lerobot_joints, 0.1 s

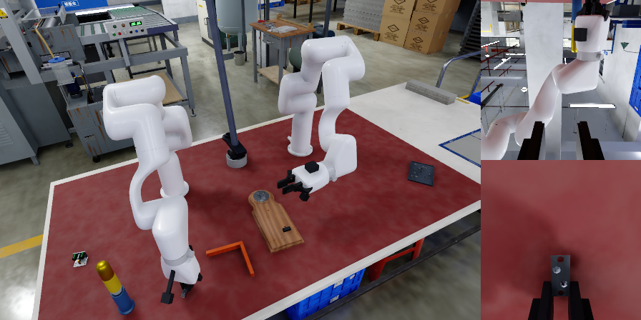R joints -12 20 3 126 0 35 -150, 530 -402 34, -2 2 -100, -63 -77 -1, 12. L joints 14 17 -1 137 102 84 27, 440 6 191, 1 -100 -1, 100 1 -2, 25. Camera 1057 -404 858, -74 30 -60, 41 91 -6
{"right_j1.pos": -12.1, "right_j2.pos": 20.2, "right_j3.pos": 3.2, "right_j4.pos": 126.2, "right_j5.pos": -0.2, "right_j6.pos": 34.7, "right_j7.pos": -149.7, "right_grip.pos": 13, "left_j1.pos": 13.9, "left_j2.pos": 16.6, "left_j3.pos": -1.2, "left_j4.pos": 137.2, "left_j5.pos": 101.6, "left_j6.pos": 84.4, "left_j7.pos": 26.6, "left_grip.pos": 28}

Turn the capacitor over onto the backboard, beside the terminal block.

{"right_j1.pos": -12.7, "right_j2.pos": 17.1, "right_j3.pos": 4.0, "right_j4.pos": 125.3, "right_j5.pos": 1.4, "right_j6.pos": 38.8, "right_j7.pos": -149.9, "right_grip.pos": 1, "left_j1.pos": 13.9, "left_j2.pos": 16.6, "left_j3.pos": -1.2, "left_j4.pos": 137.2, "left_j5.pos": 101.6, "left_j6.pos": 84.5, "left_j7.pos": 26.6, "left_grip.pos": 28}
